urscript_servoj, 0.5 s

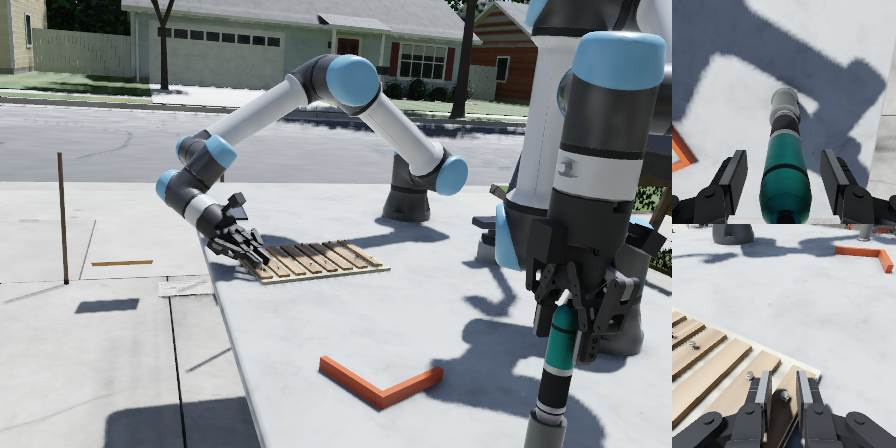R joints 12 55 66 73 35 36, 622 39 41, -59 71 -39, 77 64 0, 19. L joints -57 1 112 113 90 -57, 429 737 193, 0 0 -100, 0 100 0, 56. Camera 846 1185 443, -31 -91 -26, -95 31 7
servoj([0.2102, 0.9539, 1.1557, 1.2753, 0.6137, 0.6302]) # right
rq_move(198) # right
servoj([-0.9916, 0.0176, 1.9596, 1.9776, 1.5681, -0.9932]) # left
rq_move(88) # left

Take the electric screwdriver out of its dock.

servoj([-0.9917, 0.0218, 1.9676, 1.9916, 1.5683, -0.9933]) # left
rq_move(207) # left
